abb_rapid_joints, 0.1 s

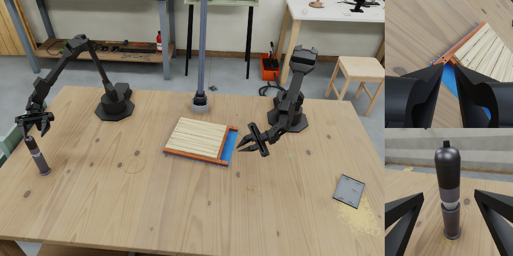R joints -49 11 119 92 64 52, 473 -665 165, 91 33 -26, 34 -94 0, 60. L joints 18 10 117 67 52 -77, 408 200 107, 7 -78 -62, -80 -41 43, 13. Camera 1300 84 1005, -74 -7 -66, -10 100 0
T_ROB_R: MoveAbsJ [-49.0,11.4,118.6,91.6,64.5,52.4], vmax, fine, tool0;
T_ROB_R: g_MoveTo 59.9;
T_ROB_L: MoveAbsJ [18.3,10.1,116.7,66.9,51.6,-77.4], vmax, fine, tool0;
T_ROB_L: g_MoveTo 12.9;

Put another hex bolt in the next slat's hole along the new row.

T_ROB_L: MoveAbsJ [11.9,12.4,111.8,60.7,58.1,-63.3], vmax, fine, tool0;
T_ROB_L: g_MoveTo 13.0;
